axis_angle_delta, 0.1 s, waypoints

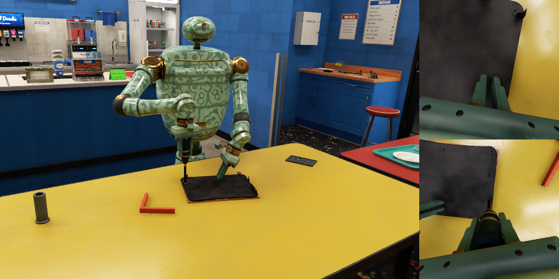R 476 -192 161, 2 1 -100, 18 -98 -1, 36. L 472 -24 30, -7 -42 -90, -99 17 0, 12. Base. Camera 1794 -624 661, -88 36 -30, 37 93 3

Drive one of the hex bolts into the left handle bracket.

right position: 0.0 0.0 0.0; rotation: 0.01 0.06 -1.00 0.3; gripper: 0.0
left position: 0.0 0.0 -0.1
base: 0.0 0.1 0.0
